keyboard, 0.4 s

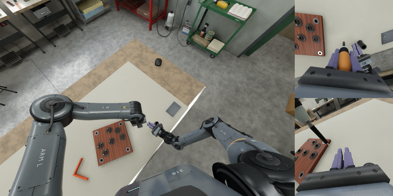R 15 901 99, -71 44 55, 66 18 73, 9. L -56 751 95, 1 100 -1, 96 -1 27, 31. Base. Camera 1022, 0 93 36, 100 0 0

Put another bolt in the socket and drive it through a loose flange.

R> d40 r5 w29 k30 e19 j10 L> a75 f19 s34 k3 l2 x31
